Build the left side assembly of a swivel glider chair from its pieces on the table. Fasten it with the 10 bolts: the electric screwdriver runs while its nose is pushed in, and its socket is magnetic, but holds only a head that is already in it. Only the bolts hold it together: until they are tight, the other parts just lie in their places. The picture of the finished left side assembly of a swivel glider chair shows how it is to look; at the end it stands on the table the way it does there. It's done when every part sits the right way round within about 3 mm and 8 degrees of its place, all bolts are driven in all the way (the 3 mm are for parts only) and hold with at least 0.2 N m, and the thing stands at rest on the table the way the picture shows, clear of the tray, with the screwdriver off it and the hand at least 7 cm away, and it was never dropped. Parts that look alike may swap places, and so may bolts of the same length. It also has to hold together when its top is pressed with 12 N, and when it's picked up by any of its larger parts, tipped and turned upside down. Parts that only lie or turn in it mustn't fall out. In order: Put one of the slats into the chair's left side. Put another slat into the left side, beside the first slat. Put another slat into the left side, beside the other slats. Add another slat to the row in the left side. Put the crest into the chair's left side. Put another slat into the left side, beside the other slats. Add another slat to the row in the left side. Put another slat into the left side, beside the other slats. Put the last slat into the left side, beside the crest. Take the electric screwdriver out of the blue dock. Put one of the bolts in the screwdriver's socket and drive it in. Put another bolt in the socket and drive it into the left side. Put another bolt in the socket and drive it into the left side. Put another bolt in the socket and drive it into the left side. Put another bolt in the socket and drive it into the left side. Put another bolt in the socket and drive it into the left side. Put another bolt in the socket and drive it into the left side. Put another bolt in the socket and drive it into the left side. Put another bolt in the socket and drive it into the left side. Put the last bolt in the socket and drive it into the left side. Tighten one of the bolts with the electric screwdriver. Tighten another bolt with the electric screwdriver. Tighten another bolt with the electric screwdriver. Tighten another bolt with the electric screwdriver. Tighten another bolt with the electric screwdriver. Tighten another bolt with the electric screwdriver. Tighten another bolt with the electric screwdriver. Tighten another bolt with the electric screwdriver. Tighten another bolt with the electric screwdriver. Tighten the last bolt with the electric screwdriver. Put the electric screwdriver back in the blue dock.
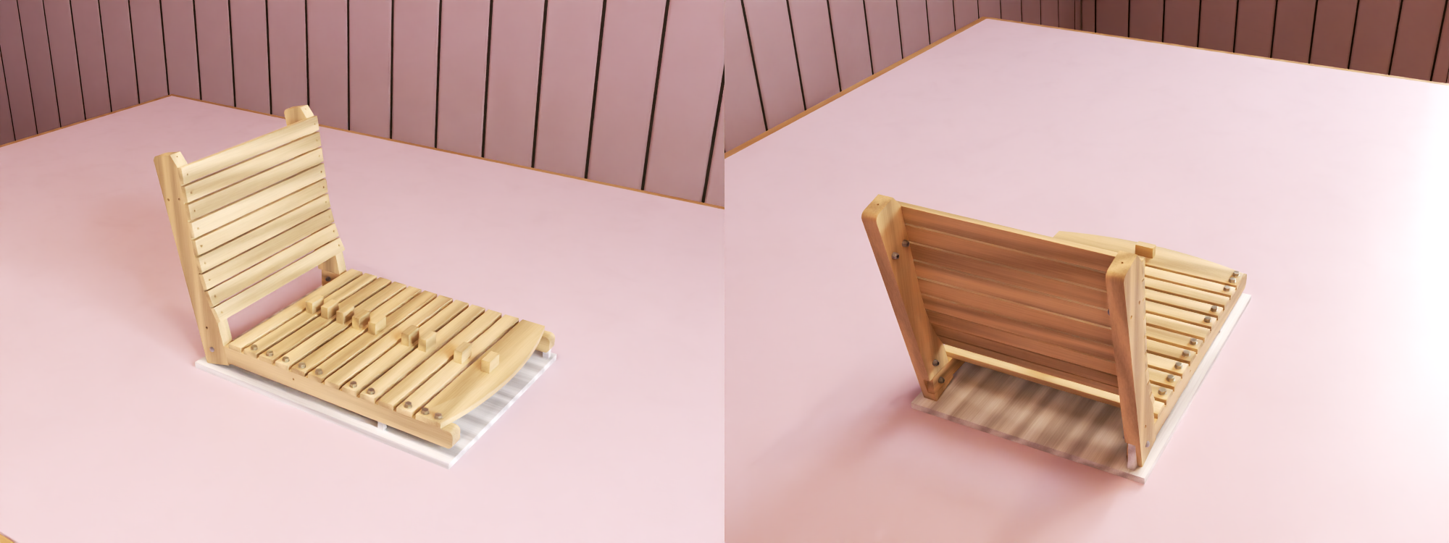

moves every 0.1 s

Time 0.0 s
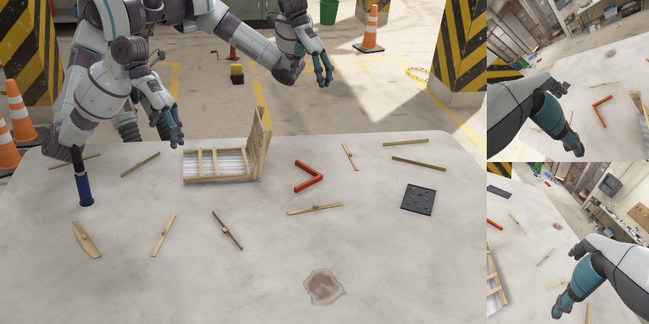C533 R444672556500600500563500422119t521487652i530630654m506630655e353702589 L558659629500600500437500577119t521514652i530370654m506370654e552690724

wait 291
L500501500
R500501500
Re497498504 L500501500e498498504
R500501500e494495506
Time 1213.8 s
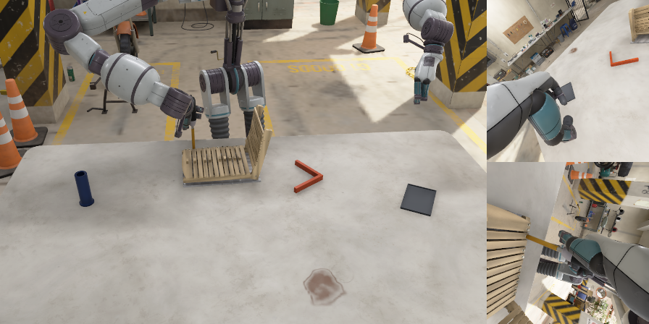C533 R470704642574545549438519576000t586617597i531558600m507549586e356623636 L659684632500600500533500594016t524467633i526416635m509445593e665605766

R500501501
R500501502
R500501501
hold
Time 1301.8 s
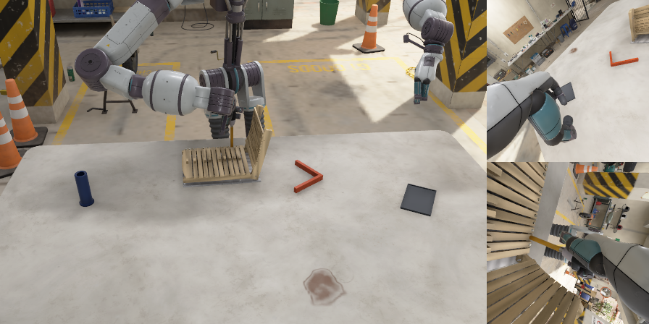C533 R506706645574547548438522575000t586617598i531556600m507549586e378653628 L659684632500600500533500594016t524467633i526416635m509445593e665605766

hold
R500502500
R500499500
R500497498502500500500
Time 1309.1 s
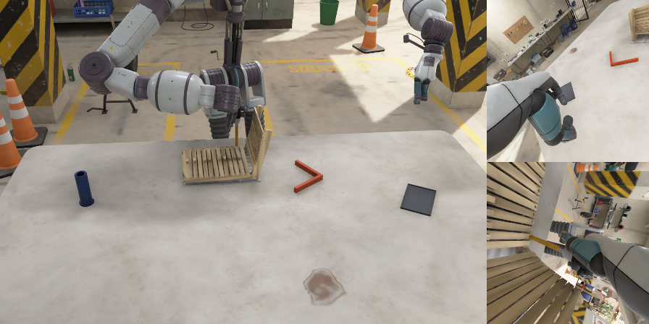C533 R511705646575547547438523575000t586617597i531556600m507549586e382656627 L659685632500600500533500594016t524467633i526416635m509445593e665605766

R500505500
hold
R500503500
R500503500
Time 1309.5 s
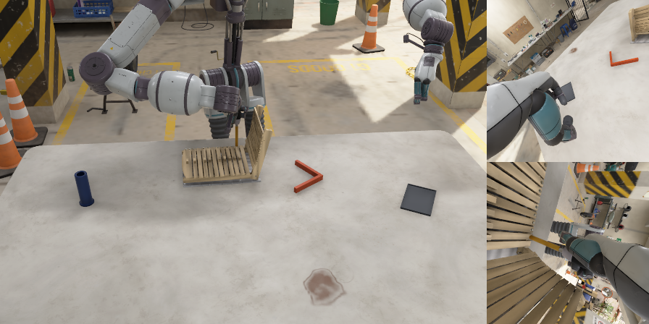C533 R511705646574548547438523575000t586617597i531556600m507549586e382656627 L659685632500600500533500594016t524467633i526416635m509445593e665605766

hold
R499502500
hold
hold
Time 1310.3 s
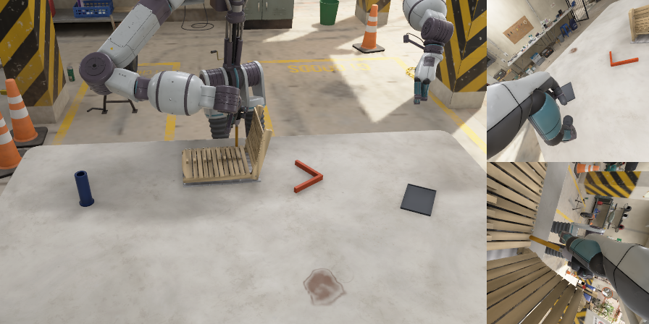C533 R511706646574548547438523575000t586617597i531556600m507549586e382656627 L659685632500600500533500594016t524467633i526416635m509445593e665605766

hold
hold
hold
hold
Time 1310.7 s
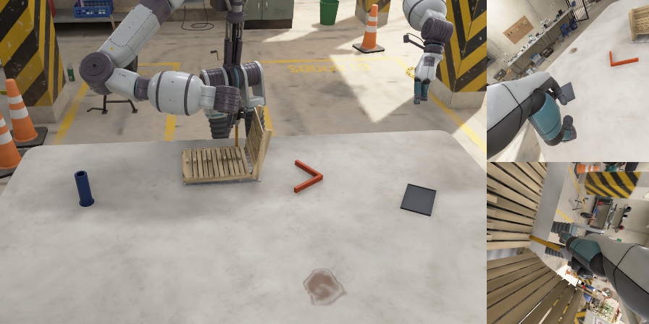C533 R511706646574547547438523575000t587616598i531556600m507549587e382656627 L659685632500600500533500594016t524467633i526416635m509445593e665605766

hold
hold
hold
hold
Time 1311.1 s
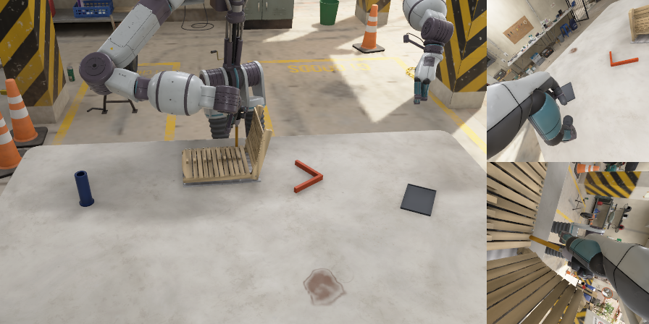C533 R511706646574548547438523575000t586616598i531556600m507549586e382656627 L659684632500600500533500594016t524467633i526416635m509445593e665605766

hold
hold
hold
hold
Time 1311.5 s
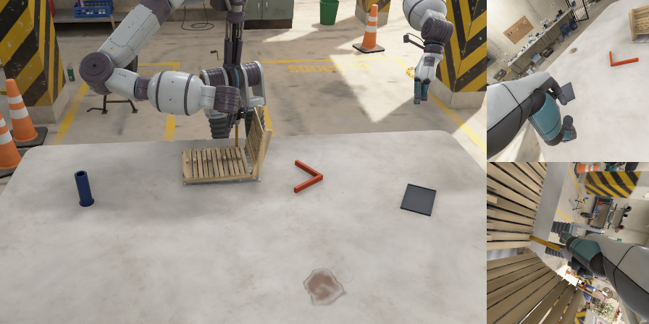C533 R511706646574548547438523575000t586616598i531556600m507549586e382656627 L659684632500600500533500594016t524467633i526416635m509445593e665605766

hold
hold
hold
hold
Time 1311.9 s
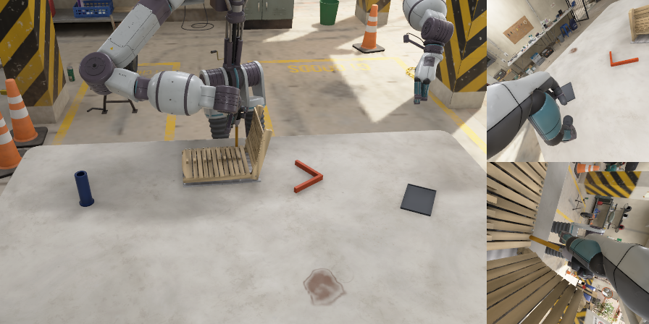C533 R511706646574548547438523575000t586616598i531556600m507549586e382656627 L659684632500600500533500594016t524467633i526416635m509445593e665605766

hold
hold
hold
hold
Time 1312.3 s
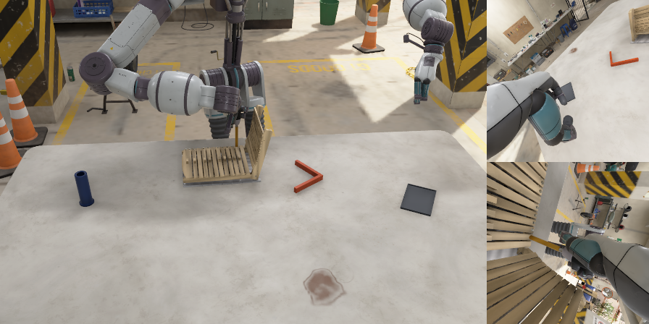C533 R511706646574548547438523575000t586616598i531556600m507549586e382656627 L659684632500600500533500594016t524467633i526416635m509445593e665605766

hold
hold
hold
hold
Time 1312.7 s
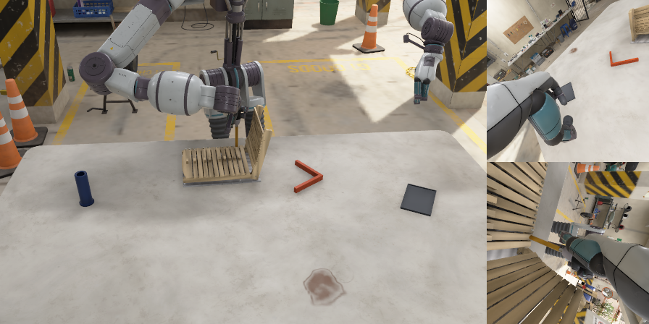C533 R511706646574548547438523575000t586616598i531556600m507549586e382656627 L659684632500600500533500594016t524467633i526416635m509445593e665605766

hold
hold
hold
hold
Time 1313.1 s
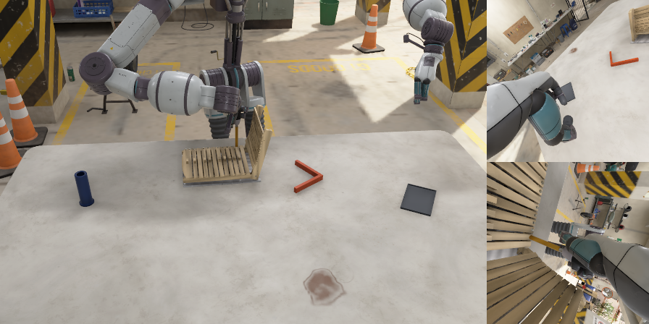C533 R511706646574548547438523575000t586616598i531556600m507549586e382656627 L659684632500600500533500594016t524467633i526416635m509445593e665605766

hold
hold
hold
hold
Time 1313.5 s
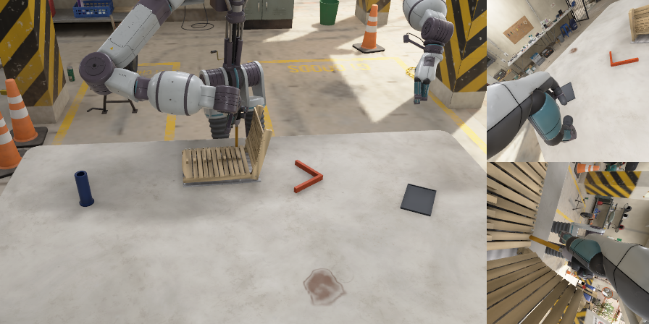C533 R511706646574548547438523575000t586617598i531556600m507549586e382656627 L659684632500600500533500594016t524467633i526416635m509445593e665605766

hold
hold
hold
hold
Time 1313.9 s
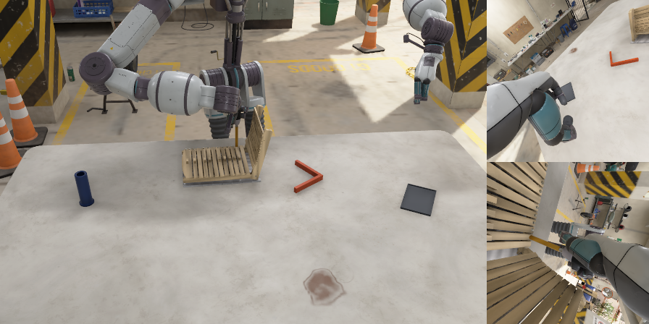C533 R511706646574548547438523575000t586617598i531556600m507549586e382656627 L659684632500600500533500594016t524467633i526416635m509445593e665605766

hold
hold
hold
hold
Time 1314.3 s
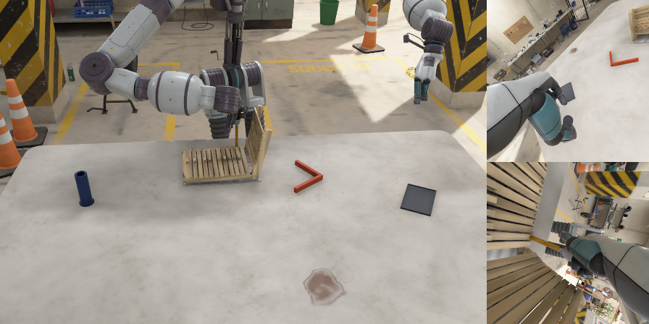C533 R511706646574548547438523575000t586617598i531556600m507549586e382656627 L659684632500600500533500594016t524467633i526416635m509445593e665605766

hold
hold
hold
hold
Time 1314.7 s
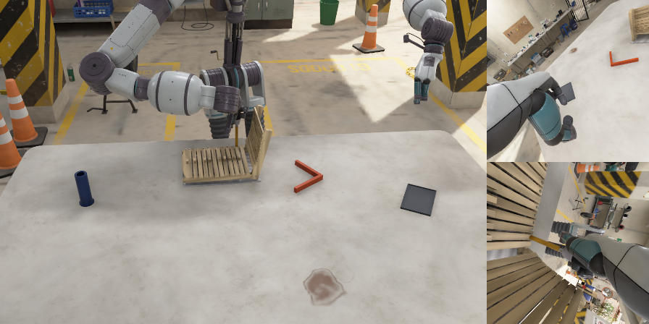C533 R511706646574548547438523575000t586617598i531556600m507549586e382656627 L659684632500600500533500594016t524467633i526416635m509445593e665605766

hold
hold
hold
hold
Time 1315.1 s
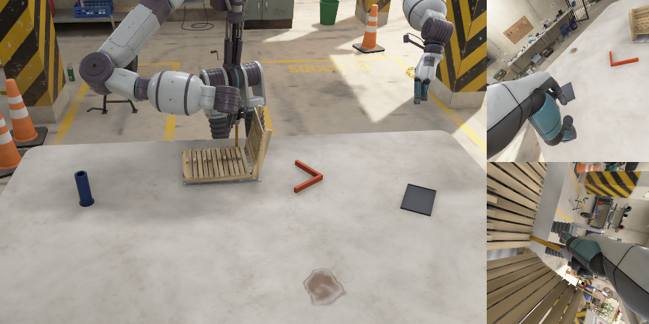C533 R511706646574548547438523575000t586617598i531556600m507549586e382656627 L659684632500600500533500594016t524467633i526416635m509445593e665605766

hold
hold
hold
hold
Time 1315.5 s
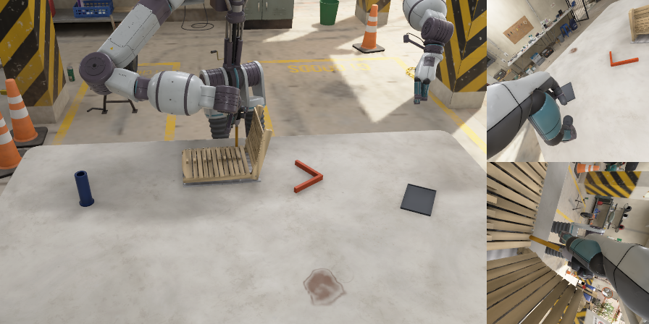C533 R511706646574548547438523575000t586617598i531556600m507549586e382656627 L659684632500600500533500594016t524467633i526416635m509445593e665605766

hold
hold
hold
hold
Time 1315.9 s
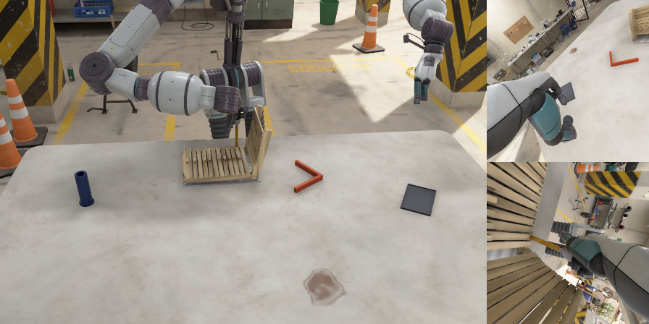C533 R511706646574548547438523575000t586617598i531556600m507549586e382656627 L659684632500600500533500594016t524467633i526416635m509445593e665605766

hold
hold
hold
hold
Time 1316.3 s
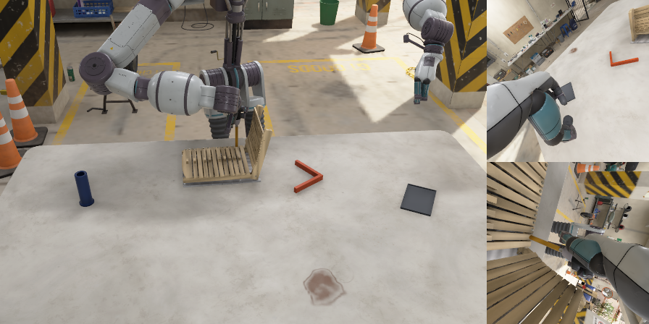C533 R511706646574548547438523575000t586617598i531556600m507549586e382656627 L659684632500600500533500594016t524467633i526416635m509445593e665605766

hold
hold
hold
hold
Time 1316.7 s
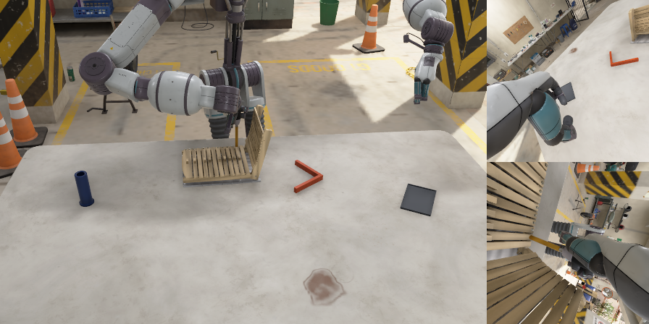C533 R511706646574548547438523575000t586617598i531556600m507549586e382656627 L659684632500600500533500594016t524467633i526416635m509445593e665605766

hold
hold
hold
hold
